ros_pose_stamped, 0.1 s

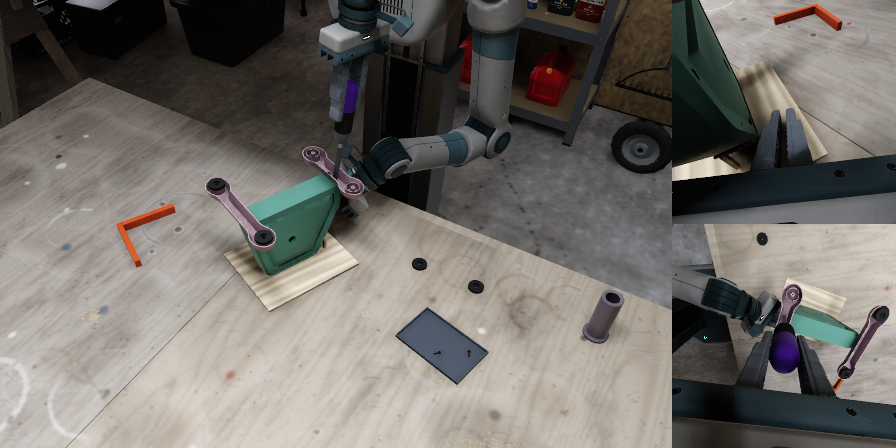R 447 127 344, 7 -8 -99, 97 -20 9, 33. L 486 27 23, 63 -54 -56, -66 -75 -1, 8. Base. Camera 1257 616 976, -61 -38 -70, -53 85 0
right_pose: {position: {x: 0.4473, y: 0.1267, z: 0.3438}, orientation: {x: 0.776, y: 0.628, z: 0.002, w: 0.056}}
right_gripper: {position: 0.0328}
left_pose: {position: {x: 0.4859, y: 0.0271, z: 0.0231}, orientation: {x: 0.827, y: -0.311, z: 0.440, w: 0.162}}
left_gripper: {position: 0.0080}
base: {forward: 0.0000, left: 0.0000, turn_left: 0.000}

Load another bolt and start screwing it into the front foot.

right_pose: {position: {x: 0.4461, y: 0.1259, z: 0.3439}, orientation: {x: 0.774, y: 0.630, z: 0.028, w: 0.064}}
right_gripper: {position: 0.0011}
left_pose: {position: {x: 0.4830, y: 0.0282, z: -0.0029}, orientation: {x: 0.841, y: -0.315, z: 0.411, w: 0.155}}
left_gripper: {position: 0.0090}
